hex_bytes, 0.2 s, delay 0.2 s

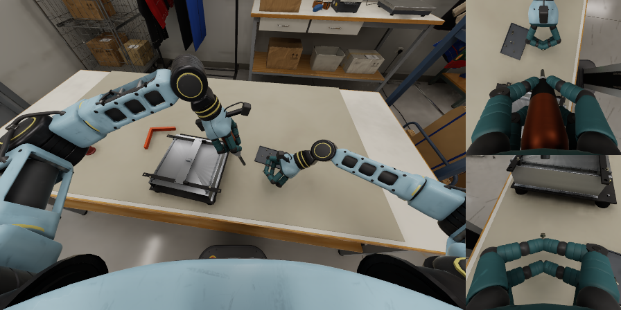R 126 542 282, -71 70 0, 0 0 100, 0, tips 19 -4 108, 19 4 108, -19 5 108, -19 -5 109. L -2 364 285, 37 93 -2, -1 -2 -100, 9, tips 21 12 129, 19 -13 130, -19 -4 129, -19 6 130. Base. Head 0 55. Camera 614, 0 82 57, 100 0 0

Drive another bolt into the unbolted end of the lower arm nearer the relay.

83280C8307E39277FCFFF8007E781980083F8338008418298007CC8348337FF8927FB819801FF8800800800800800800800800800800800800800800800800800
